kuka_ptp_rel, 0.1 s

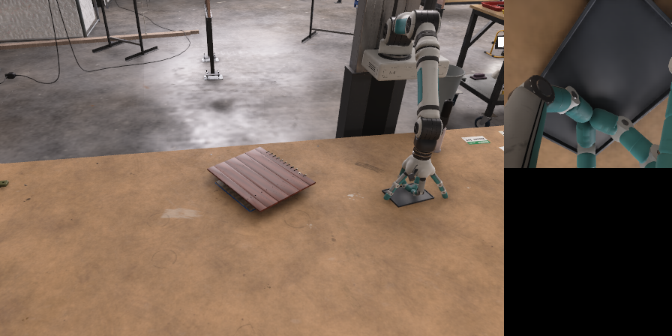R joints 15 65 66 0 47 170, 712 -173 2, 3 0 -100, -99 10 -3, 2, tips 0 -8 131, 103 -34 137, 6 6 132, -7 7 132, -102 -33 138. Torso joints 672. Base. Camera 1744 -885 864, -82 11 -56, 14 99 0

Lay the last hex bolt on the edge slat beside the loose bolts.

PTP_REL {A1 0.01, A2 -0.71, A3 0.64, A4 0.00, A5 0.06, A6 -0.01}
GRIP(0.6)
SET_index({index_x -1.0, index_y 0.6, index_z 0.9})
SET_ring({ring_x 1.0, ring_y 0.2, ring_z -0.3})
